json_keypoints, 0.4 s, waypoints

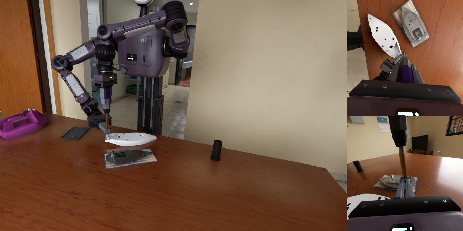R 437 -14 98, 58 80 -15, 81 -59 0, 3. L 444 -5 248, 0 0 -100, 100 -1 0, 29. Base. Camera 1191 495 493, -92 -22 -32, -26 96 8
{"right": {"points": [367.6, -109.6, 115.9, 428.3, -7.1, 97.9, 446.6, -20.4, 97.8]}, "left": {"points": [443.7, -4.6, 367.6, 468.2, -5.5, 247.6, 419.3, -4.8, 247.6]}, "base": [0.0, 0.0, 0.000]}

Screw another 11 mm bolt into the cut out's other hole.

{"right": {"points": [366.8, -110.7, 101.6, 427.2, -6.3, 99.8, 447.7, -21.2, 99.9]}, "left": {"points": [443.0, -5.4, 366.7, 453.6, -6.0, 246.8, 433.4, -5.6, 246.7]}, "base": [0.0, -0.4, 0.000]}
